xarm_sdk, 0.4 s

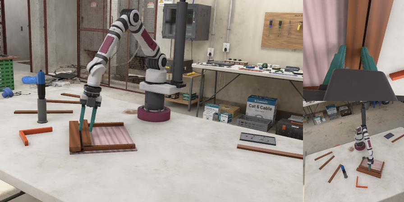R 450 -34 49, 12 -11 -99, 74 -66 16, 30. Camera 1323 849 468, -81 -53 -24, -56 83 5
arm.set_servo_cartesian([450.1, -34.5, 48.7, 170.6, 0.0, 48.2])
arm.set_gripper_position(314)

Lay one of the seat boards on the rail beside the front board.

arm.set_servo_cartesian([449.2, -33.4, 40.5, 169.7, -0.2, 48.2])
arm.set_gripper_position(474)
